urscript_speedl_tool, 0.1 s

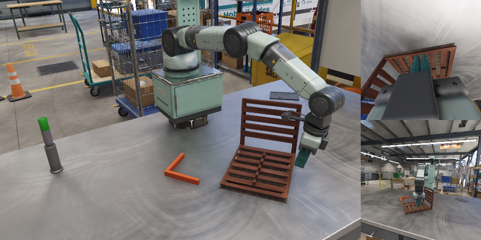R 347 570 812, -16 98 15, -45 6 -89, 6. Camera 656, -3 44 90, 100 6 0

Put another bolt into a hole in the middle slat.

speedl(in_tool([-0.006, -0.048, 0.111, -0.11, -0.19, -0.06]), a=5)
rq_move(245)
